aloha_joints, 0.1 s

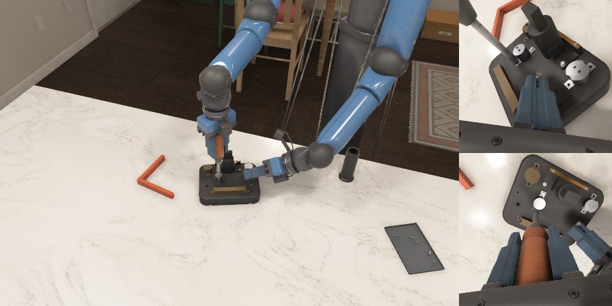R joints -26 30 60 0 -91 -62, 560 15 929, 0 1 -100, -100 5 0, 32. L joints 2 -1 64 73 -47 37, 488 69 822, 52 -69 -51, -80 -17 -58, 2. Torso joints 816. Base. Camera 1082 658 1674, -49 -55 -68, -75 66 0
[0.026, -0.023, 1.111, 1.268, -0.823, 0.650, 0.02, -0.445, 0.529, 1.053, 0.005, -1.583, -1.080, 0.34, 0.816, 0.000, 0.000, 0.000]

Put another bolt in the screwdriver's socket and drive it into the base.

[0.023, -0.004, 1.052, 1.304, -0.807, 0.600, 0.00, -0.445, 0.528, 1.044, 0.005, -1.572, -1.069, 0.00, 0.816, 0.000, 0.000, 0.000]
